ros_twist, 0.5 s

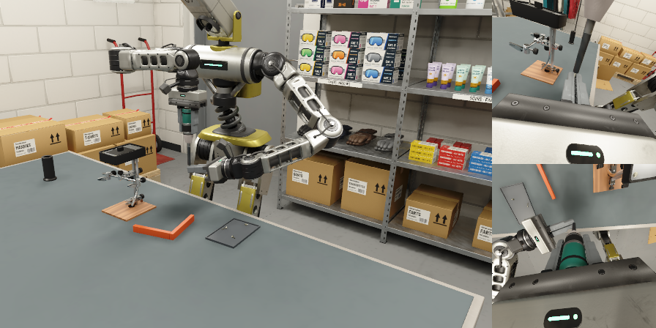R 383 80 266, 1 0 -100, 0 -100 0, 34. L 382 91 136, 8 -98 -18, -100 -8 1, 2. Base. Camera 1419 835 595, -83 -44 -33, -48 88 2

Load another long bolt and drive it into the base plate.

right_twist: {linear: {x: -0.001, y: 0.002, z: -0.018}, angular: {x: 0.00, y: 0.00, z: 0.00}}
right_gripper: {position: 0.000}
left_twist: {linear: {x: 0.000, y: 0.000, z: 0.000}, angular: {x: 0.00, y: 0.00, z: 0.00}}
left_gripper: {position: 0.000}
cmd_vel: {linear: {x: 0.000, y: 0.000}, angular: {z: 0.000}}
